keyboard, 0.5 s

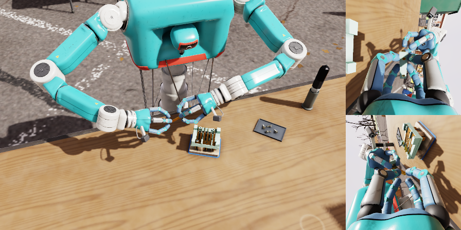R -15 793 725, 89 36 29, -46 66 60, 17, tips 0 -15 123, 16 0 124, 0 15 123, -15 0 124. L 40 785 748, -88 39 -26, -7 -66 -75, 20, tips 0 17 121, 17 0 121, 0 -17 122, -16 0 122. Base. Camera 922, 1 72 69, 100 -1 0

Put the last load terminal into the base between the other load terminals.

R> a39 r15 s13 L> d14 s1 i13 q5 l9 x15
